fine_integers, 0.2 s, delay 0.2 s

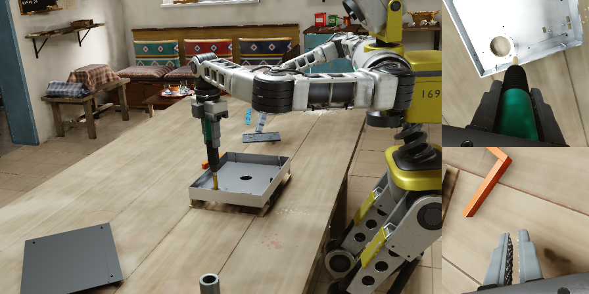R 421 -329 84, 28 41 -87, 39 -88 -29, 9. L 500 140 208, 0 0 -100, -70 72 0, 31. Base. Camera 238 1359 647, 18 -92 -34, -98 -16 -7
42072,-32886,8395,-26853,-4736,-5019,865,49986,14043,20766,11773,-29098,4,3142,0,0,0

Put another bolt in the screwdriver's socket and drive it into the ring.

42029,-38645,6914,-28897,-1965,-2914,932,50000,14054,20851,11777,-29101,4,0,11,-16,-5
